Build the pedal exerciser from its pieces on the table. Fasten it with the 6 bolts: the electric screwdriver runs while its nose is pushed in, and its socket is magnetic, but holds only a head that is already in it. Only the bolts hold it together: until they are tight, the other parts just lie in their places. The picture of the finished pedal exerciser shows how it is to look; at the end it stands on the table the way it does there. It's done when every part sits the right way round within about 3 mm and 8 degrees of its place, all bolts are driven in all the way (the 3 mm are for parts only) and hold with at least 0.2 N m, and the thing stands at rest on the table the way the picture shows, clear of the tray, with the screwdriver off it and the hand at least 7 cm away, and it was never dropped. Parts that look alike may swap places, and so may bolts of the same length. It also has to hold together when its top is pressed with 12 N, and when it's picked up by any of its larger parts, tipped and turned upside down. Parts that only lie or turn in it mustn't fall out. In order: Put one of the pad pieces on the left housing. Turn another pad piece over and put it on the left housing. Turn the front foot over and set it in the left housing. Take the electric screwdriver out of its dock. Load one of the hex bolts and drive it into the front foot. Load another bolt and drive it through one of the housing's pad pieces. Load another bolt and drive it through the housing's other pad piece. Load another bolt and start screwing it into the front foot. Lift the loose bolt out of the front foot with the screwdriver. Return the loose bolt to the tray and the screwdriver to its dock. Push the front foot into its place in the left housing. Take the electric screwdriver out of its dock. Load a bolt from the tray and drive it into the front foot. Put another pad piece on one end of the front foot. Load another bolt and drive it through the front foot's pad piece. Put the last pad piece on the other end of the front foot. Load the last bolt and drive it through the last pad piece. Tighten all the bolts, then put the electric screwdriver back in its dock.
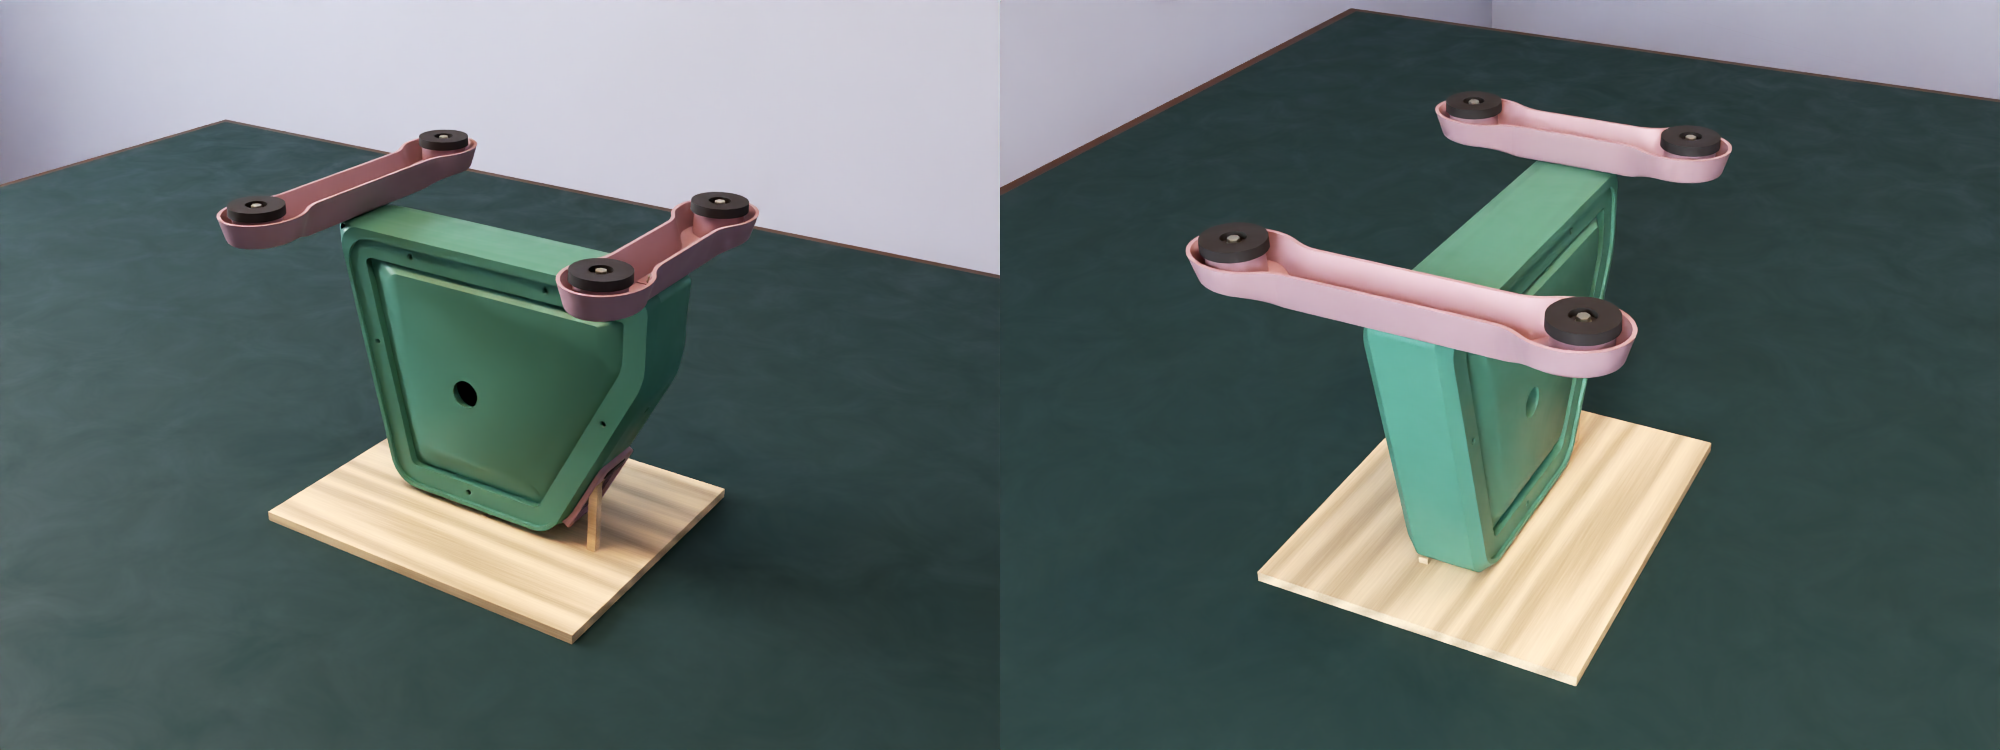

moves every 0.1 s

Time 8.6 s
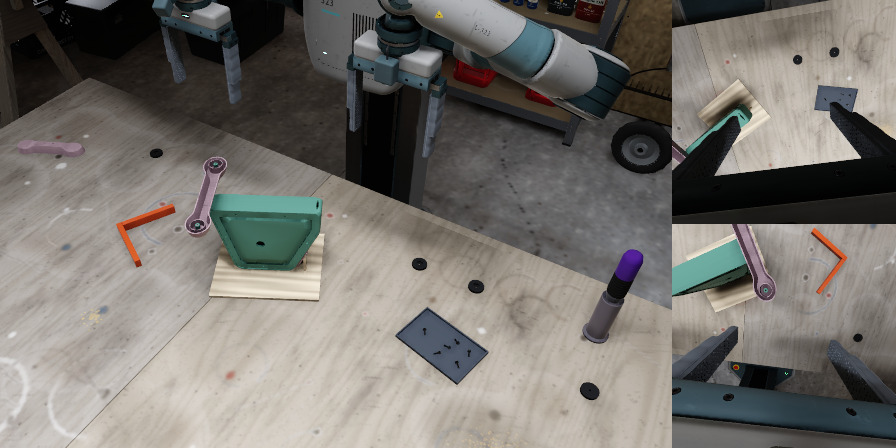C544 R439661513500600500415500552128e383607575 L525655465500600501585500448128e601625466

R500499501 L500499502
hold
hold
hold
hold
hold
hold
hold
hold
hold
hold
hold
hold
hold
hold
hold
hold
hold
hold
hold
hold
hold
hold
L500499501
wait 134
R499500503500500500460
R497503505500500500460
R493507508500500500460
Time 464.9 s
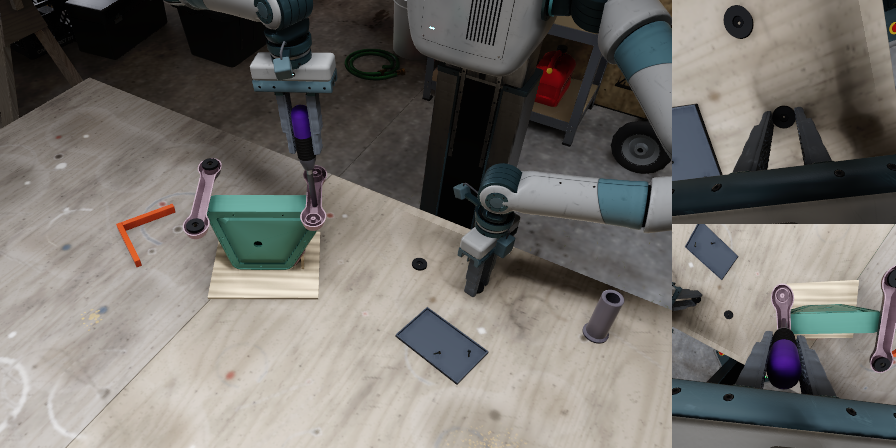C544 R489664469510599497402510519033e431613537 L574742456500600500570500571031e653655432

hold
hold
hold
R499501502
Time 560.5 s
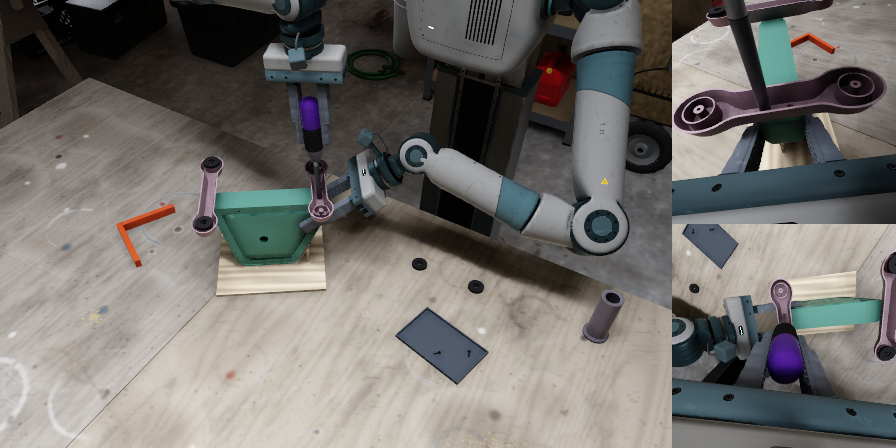C544 R492664477508600498402508519033e430612539 L485712476418557494493500600047e618691451

hold
hold
hold
hold
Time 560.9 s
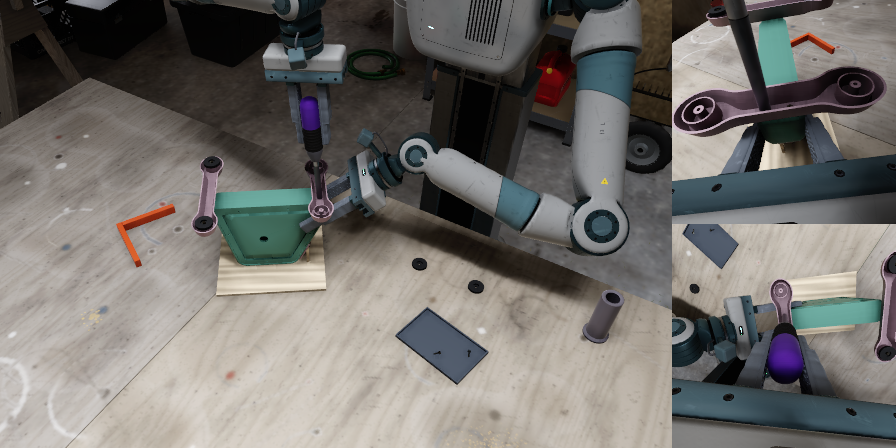C544 R492664477508600498402508519033e430612539 L485712476418557494493500600047e618691451

hold
hold
hold
hold
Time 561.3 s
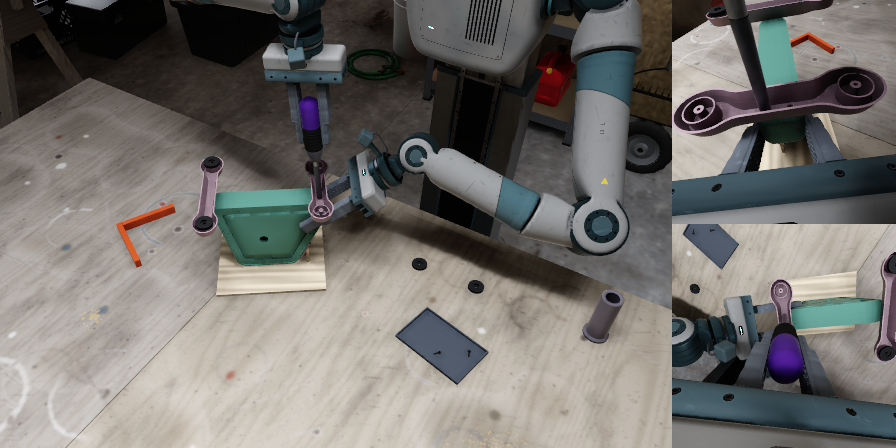C544 R492664477508600498402508519033e430612539 L485712476418557494493500600047e618691451

hold
hold
R501498500499500500500
hold
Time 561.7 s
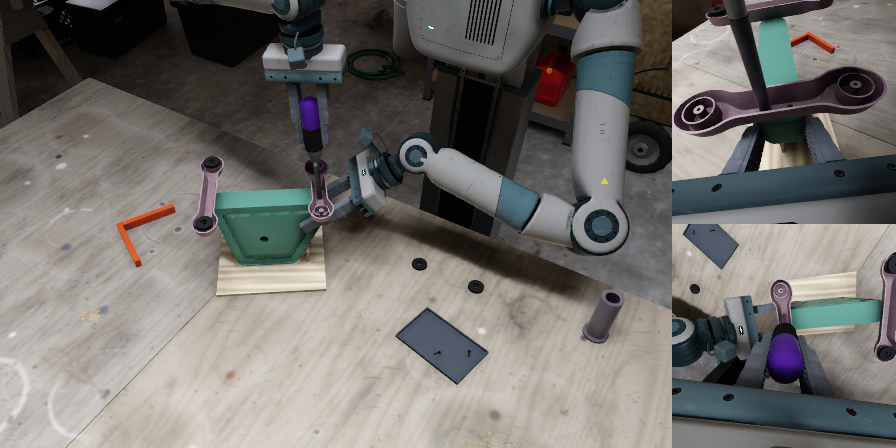C544 R492664477508600497402508519033e430612539 L485712476418557494493500600047e618691451

hold
hold
hold
hold
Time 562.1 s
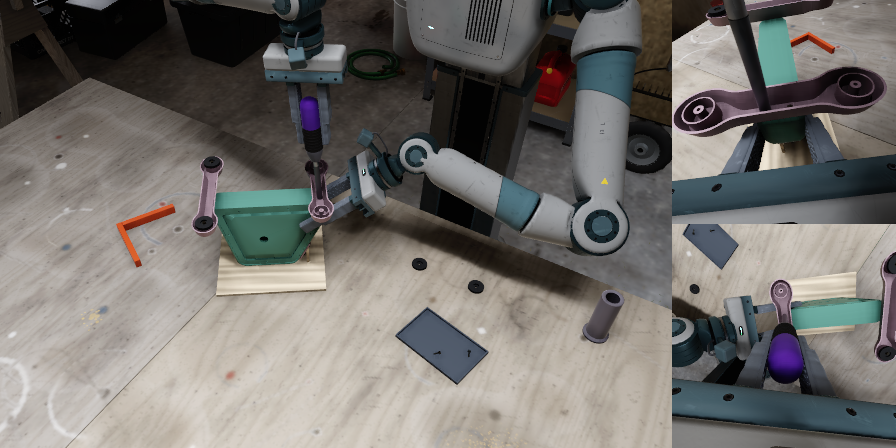C544 R492664477507600497402508519033e430612539 L485712476418557494493500600047e618691451

hold
hold
hold
hold
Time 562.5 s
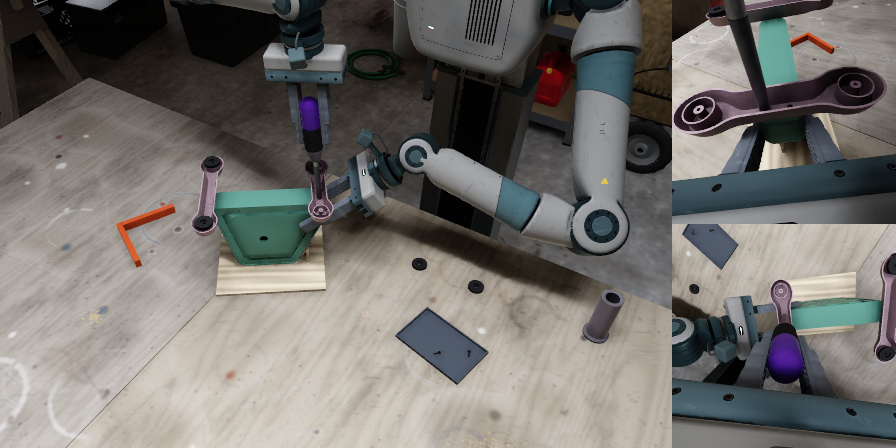C544 R492664477507600497402508519033e430612539 L485712476418557494493500600047e618691450

hold
hold
hold
hold
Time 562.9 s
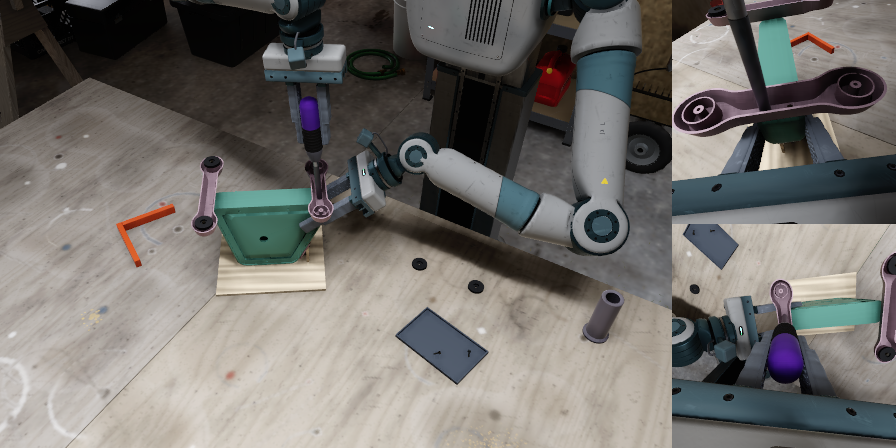C544 R492664477508600497402508519033e430612539 L485712476418557494493500600047e618691450

hold
hold
hold
hold
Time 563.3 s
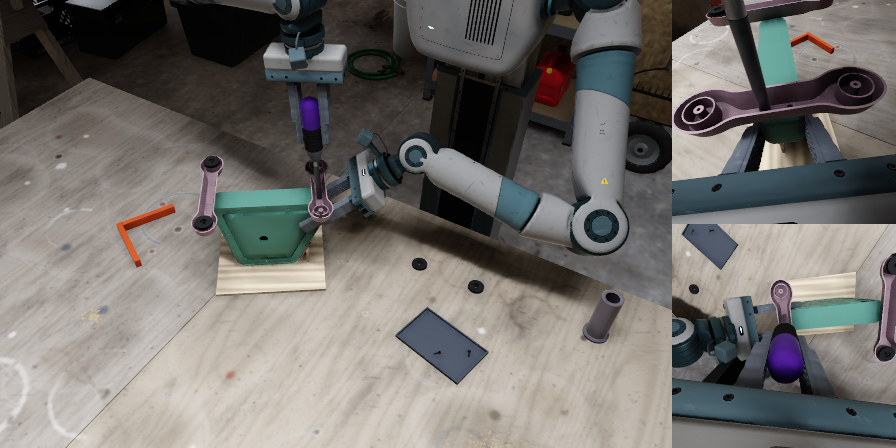C544 R492664477507600497402507519033e430611539 L485712476418557494493500600047e618691450

hold
hold
hold
hold
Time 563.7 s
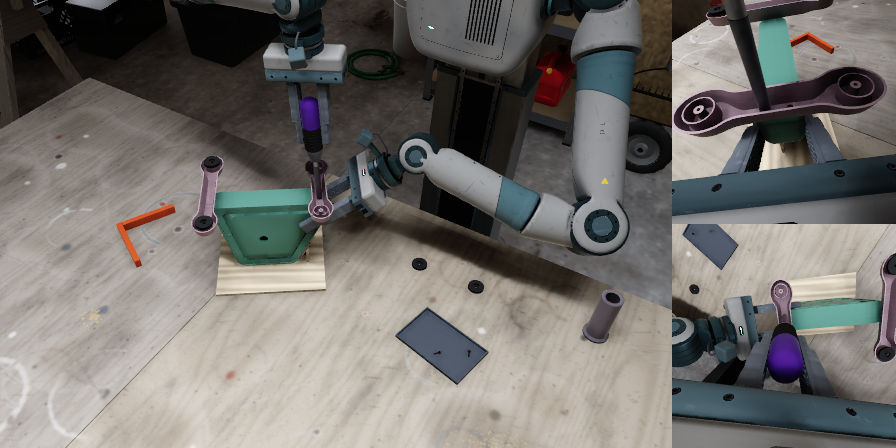C544 R492664477507600497402508519033e430612539 L485712476418557494493500600047e618690450

hold
hold
R501499501500500500515
R501499501500500500506
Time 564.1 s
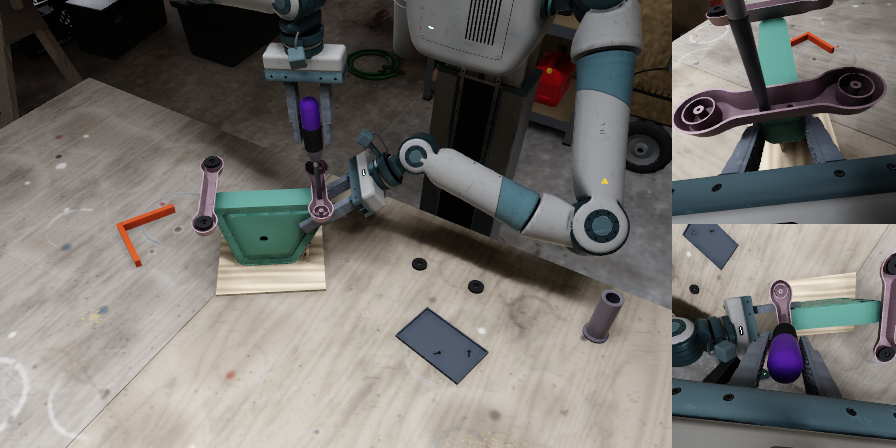C544 R492664477507600497402508519048e430612539 L485712476418557494493500600047e618690450

hold
R501500501
R501500500
R501499497503500499500
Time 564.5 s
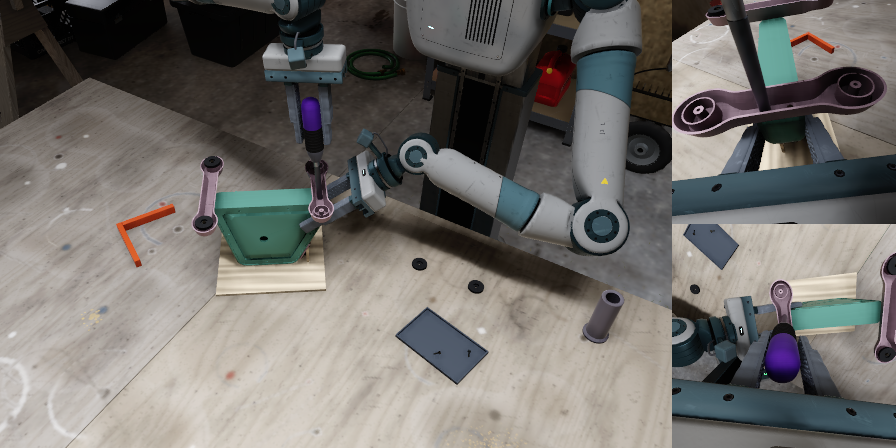C544 R492664476508600497402508519039e430612539 L485712476418557494493500600047e618691451

R501498496505500499500
R501498496505500499500
hold
hold
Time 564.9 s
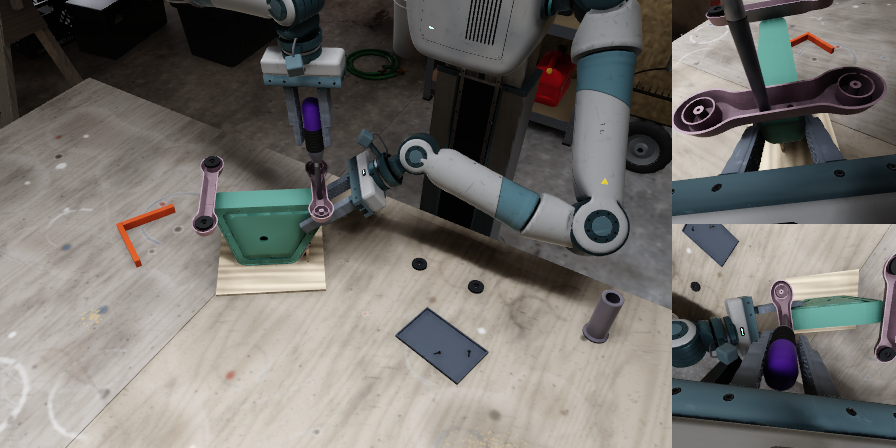C544 R492664475509600502402508519039e432612537 L485712476418557494493500600047e618691451

hold
R501499501500500500461
hold
hold
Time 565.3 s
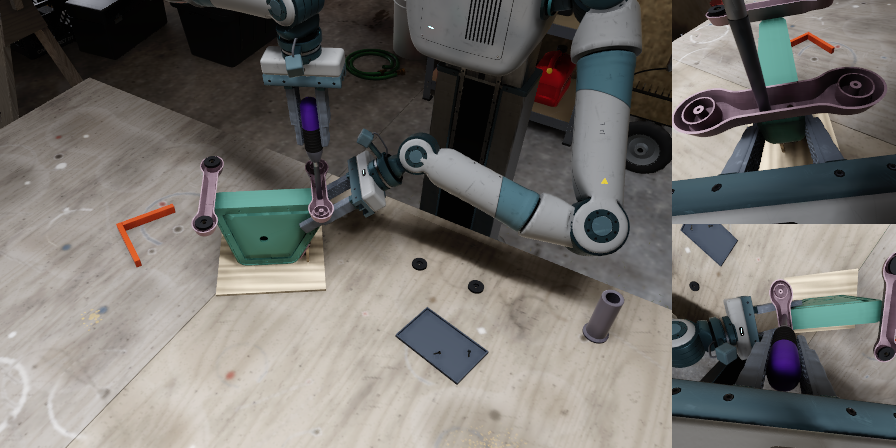C544 R492664475508600502402508519033e432612537 L485712476418557494493500600047e618691451

R502499501
hold
hold
hold
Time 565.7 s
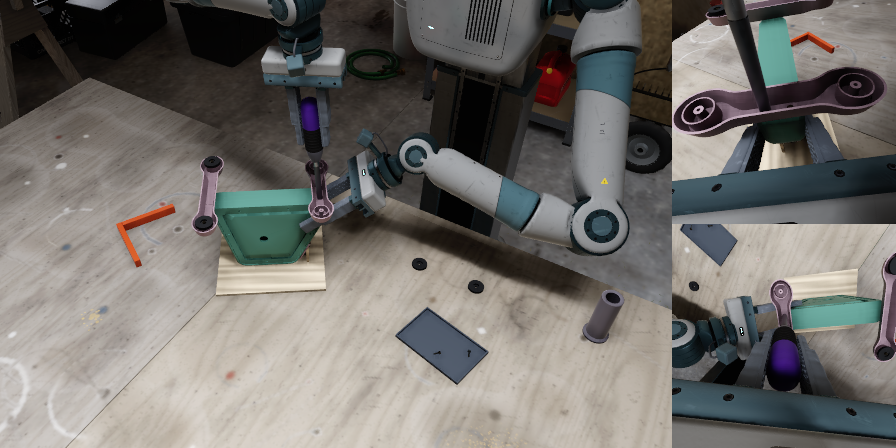C544 R492664475508600502402507519033e432611537 L485712476418557494493500600047e618691451

hold
hold
hold
hold
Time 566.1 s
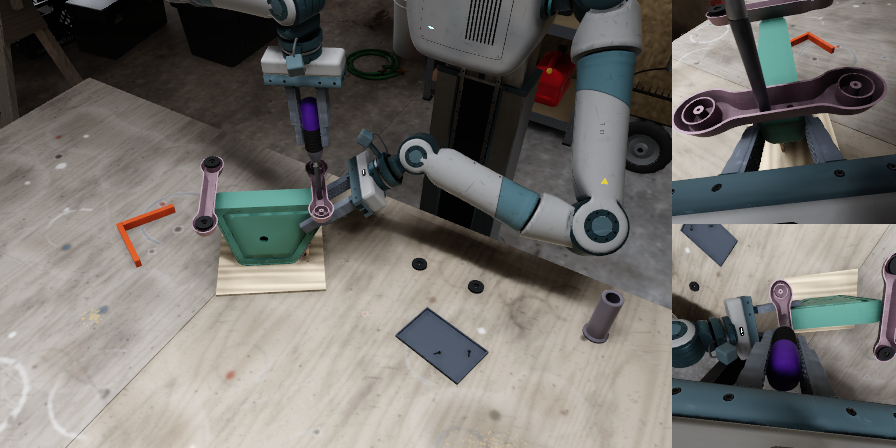C544 R492664475508600502402507519033e432611537 L485712476418557494493500600047e618691451

hold
hold
hold
hold
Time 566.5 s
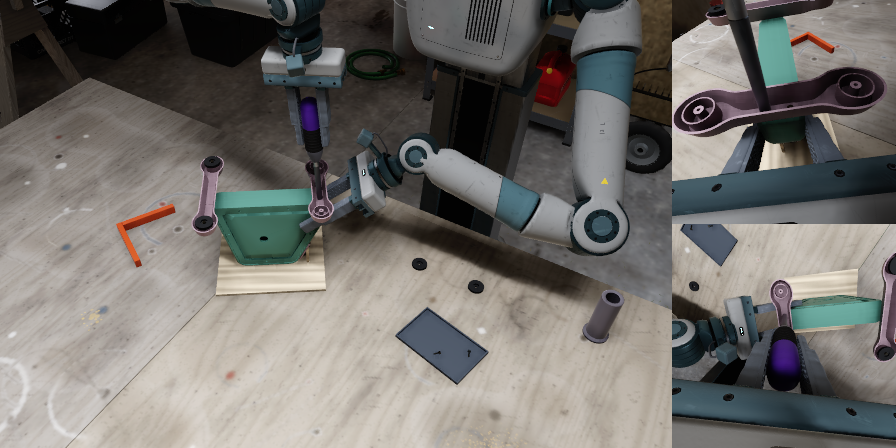C544 R492664475508600502402508519033e432611537 L485712476418557494493500600047e618691450

hold
R501498501
hold
hold
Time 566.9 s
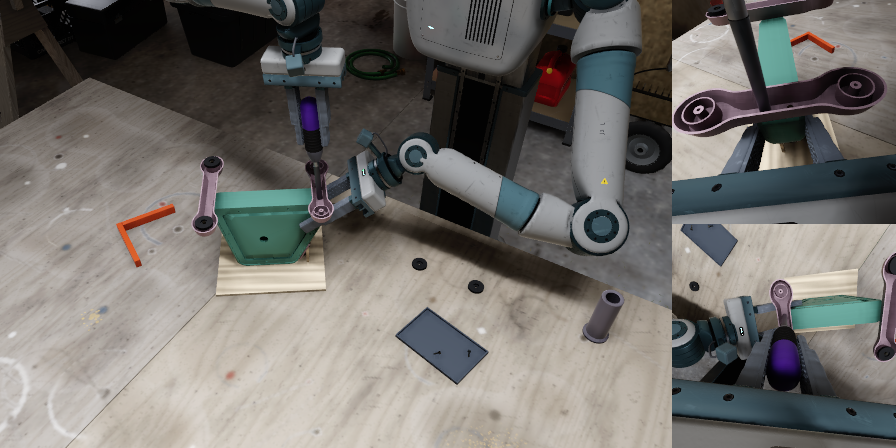C544 R492664475508600502402508519033e432611537 L485712476418557494493500600047e618691451

hold
hold
R502497500
R502495500
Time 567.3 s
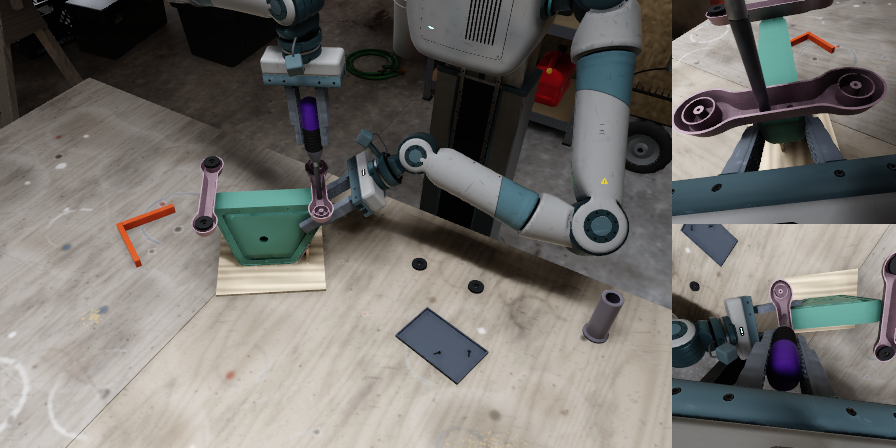C544 R492663475508600502402508519033e432611537 L485712476418557494493500600047e618691450

R502492500
R501490500
R501490501
hold
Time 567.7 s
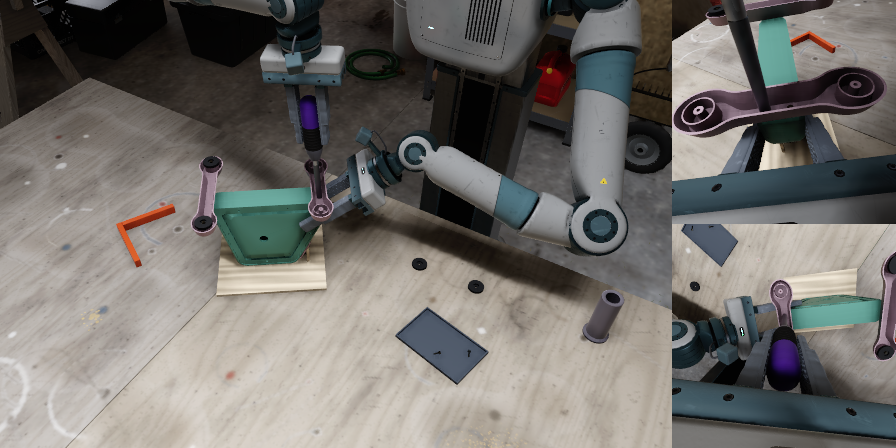C544 R492662475508600502402508519033e432611537 L485711476419558494493500600047e617690450

R502492501
hold
hold
hold
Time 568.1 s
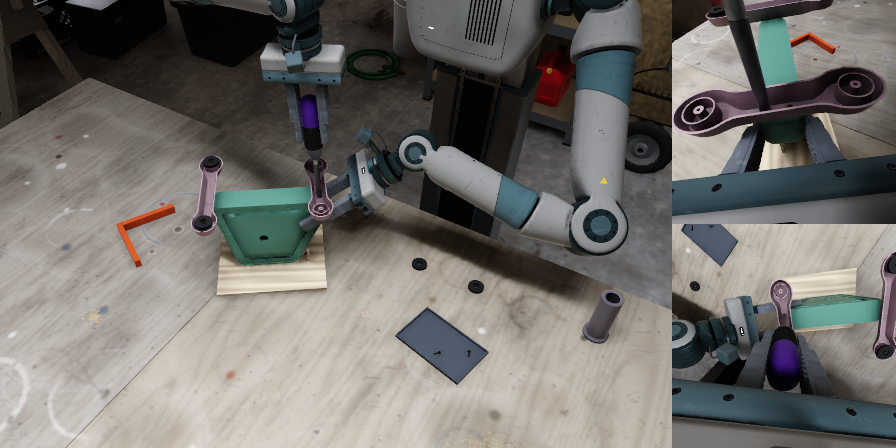C544 R492662475508600502402507519033e432611537 L485711476419558494493500600047e617690450

hold
hold
hold
hold
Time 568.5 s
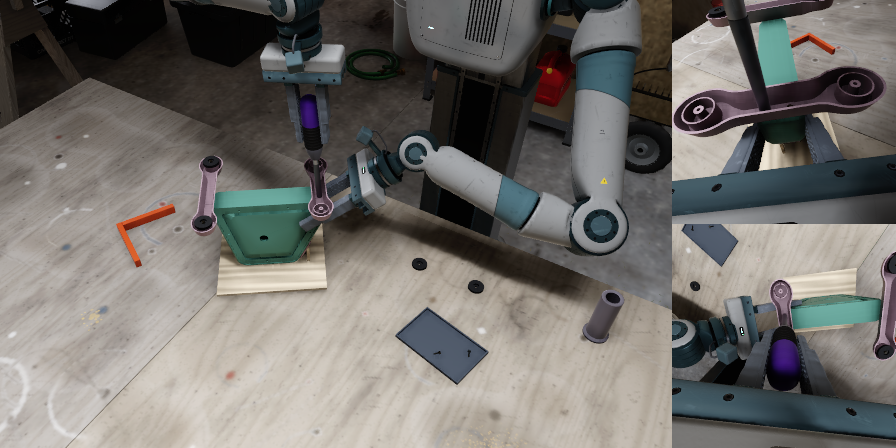C544 R492662475508600502402508519033e432611537 L485711476419558494493500600047e617690450

hold
hold
R502494501500507499500
R502494501501514499500
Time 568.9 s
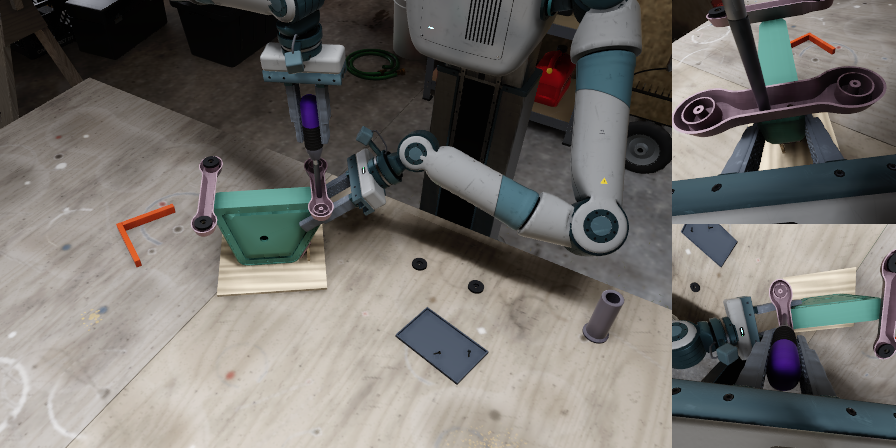C544 R492662475508600502403507522033e432611537 L485711476418558494492500600047e617690450

R501494501501521499500
R501494500502524499500e499494503
R501494500502526499500
R501494500502526499500
